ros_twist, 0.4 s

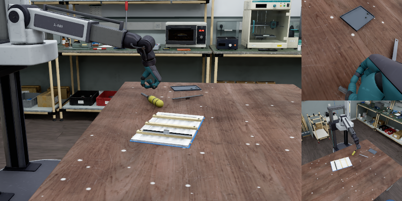R 633 -46 801, -47 -1 -88, 80 42 -43, 0, tips 18 43 103, 20 54 102, 7 33 72, -8 29 65, -17 31 58. Base. Camera 789 -1597 1165, -8 96 -26, 100 8 0

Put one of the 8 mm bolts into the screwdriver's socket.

twist: {linear: {x: -0.026, y: -0.032, z: -0.013}, angular: {x: 0.02, y: 0.07, z: 0.12}}
gripper: {position: 0.000}
thumb: {thumb_x: 0.000, thumb_y: 0.000, thumb_z: 0.000}
index: {index_x: 0.000, index_y: 0.000, index_z: 0.000}
middle: {middle_x: 0.000, middle_y: 0.000, middle_z: 0.000}
ring: {ring_x: 0.000, ring_y: 0.000, ring_z: 0.000}
little: {little_x: 0.000, little_y: 0.000, little_z: 0.000}
cmd_vel: {linear: {x: 0.000, y: 0.000}, angular: {z: 0.000}}
